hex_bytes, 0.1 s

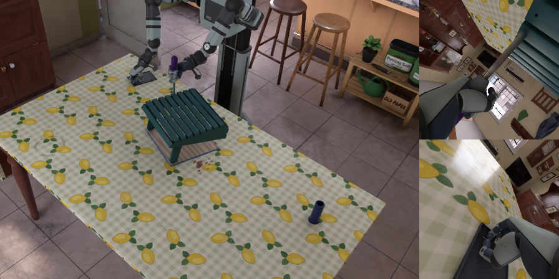R -325 1450 1983, 0 100 0, -92 0 -39, 0, tips 15 34 89, 16 46 90, 6 37 56, -8 35 49. L -96 1149 1609, -19 10 -98, 98 -7 -20, 0, tips 30 -53 87, 17 -30 59, 4 -29 58, -8 -27 54. Base. Camera 1449, 5 69 73, 100 -7 0

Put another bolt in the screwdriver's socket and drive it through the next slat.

8048057F2800800800FFF8008008008008008008008008008008008007DA7FE802800800800FFF800800800800800800800800800800800800800800800
